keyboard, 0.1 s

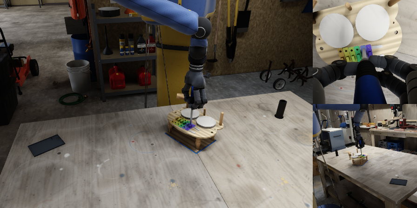R 165 597 1022, -3 100 -6, 44 -4 -90, 9, tips 0 -18 157, 15 15 159, -15 13 159. Base. Camera 793, 0 50 87, 100 0 0

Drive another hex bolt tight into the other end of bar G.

> x9
